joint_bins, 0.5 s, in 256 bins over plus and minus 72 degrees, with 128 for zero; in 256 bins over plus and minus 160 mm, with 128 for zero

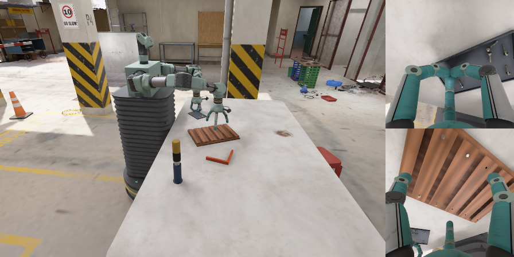R joints 102 27 -118 82 -100 83 -1, 570 -176 90, -1 0 -100, -90 -44 1, 142, tips 0 -82 147, 71 41 147, -70 41 147. L joints 81 39 -102 124 -139 103 11, 389 179 15, 1 10 -100, 72 -70 -6, 1, tips 0 9 131, 7 -4 131, -7 -4 131. Torso joints 298. Base. Camera 585 -1430 702, -13 88 -47, 99 14 0

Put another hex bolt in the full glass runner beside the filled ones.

128 128 128 128 128 128 128 255 128 128 128 128 128 128 128 128 128 127 108 136 104 132 134 142 0 128 128 128 128 127 129 128 128 128 128 128 128 128
